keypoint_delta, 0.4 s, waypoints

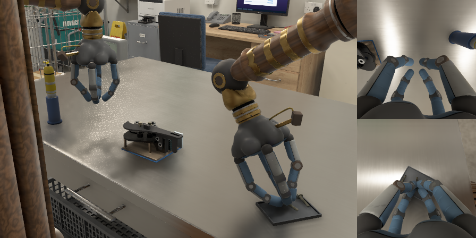R 234 457 699, 42 81 -42, -90 42 -9, 7, tips 0 -9 179, 11 2 179, 1 19 178, -16 -1 178. L -251 381 1131, 0 100 0, -100 0 -8, 29, tips 0 24 179, 24 0 179, 0 -24 179, -23 1 179. Base. Camera 488, 0 37 93, 100 -1 0

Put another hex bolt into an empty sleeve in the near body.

R501481499493504500507498502t500503499i495498497m498498499r502501499 L500499498504501501495501501t500500500i500500500m500500500r500500500 B500500500
